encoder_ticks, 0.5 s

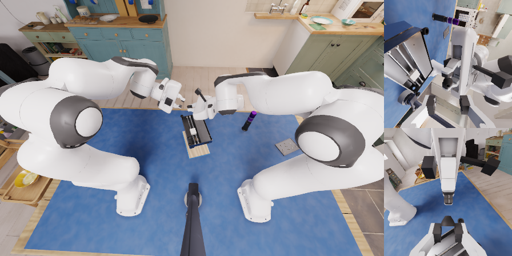R joints 22 -5 13 142 110 52 -122, 441 32 312, 8 95 -29, 96 -15 -25, 19. L joints -7 -6 20 138 75 80 -27, 456 86 333, -24 -91 -34, 16 -39 91, 35. Camera -89 3 901, 55 2 -83, 4 -100 0
2299,1986,2196,3664,3294,2637,663,19,1965,1975,2275,3623,2902,2957,1746,35

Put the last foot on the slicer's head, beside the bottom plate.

2283,1937,2194,3681,2999,2612,985,14,1897,1970,2187,3568,2795,3084,1761,35
